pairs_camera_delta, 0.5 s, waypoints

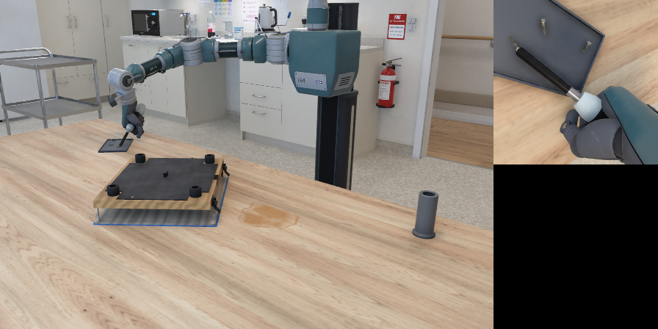R -373 -115 1732, 71 63 31, -67 49 55, 0, tips 35 64 103, 20 38 67, 5 37 67, -10 33 63, -22 32 59. Base. Camera 472, -1 -95 -32

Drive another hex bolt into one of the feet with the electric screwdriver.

position x=-6 y=+7 z=-23 rotation rx=+0.0 ry=-0.1 rz=+0.3 thumb thumb_x=-1 thumb_y=+1 thumb_z=+0 index index_x=+1 index_y=+8 index_z=-9 middle middle_x=+0 middle_y=+8 middle_z=-6 ring ring_x=+0 ring_y=+9 ring_z=-8 little little_x=+0 little_y=+8 little_z=-12 | base forward=+0 left=+0 turn_left=+0.0
